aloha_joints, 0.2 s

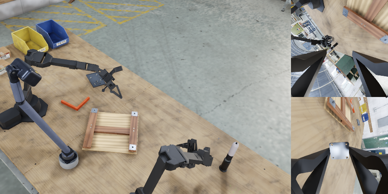R joints -19 13 116 60 79 -19, 423 -413 116, 12 85 -50, 40 42 81, 37. L joints 49 12 83 42 40 -2, 363 -18 273, 14 -83 -54, 55 52 -65, 54. Camera -453 -778 1339, 59 43 -69, 66 -74 10
[0.861, 0.213, 1.444, 0.737, 0.696, -0.029, 0.81, -0.333, 0.223, 2.026, 1.042, 1.381, -0.337, 0.56]

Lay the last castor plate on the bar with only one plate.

[0.866, 0.223, 1.438, 0.739, 0.687, -0.025, 0.81, -0.232, 0.263, 2.010, 1.172, 1.421, -0.336, 0.41]
